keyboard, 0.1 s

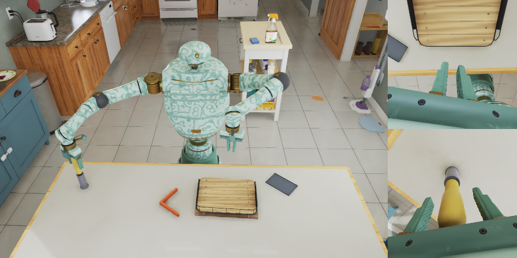R -674 1129 1214, 0 100 0, 83 0 -55, 70. L 149 1034 1192, -1 100 0, -95 0 32, 16. Base. Camera 1305, -2 60 80, 100 4 0

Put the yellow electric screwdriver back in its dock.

R> r4
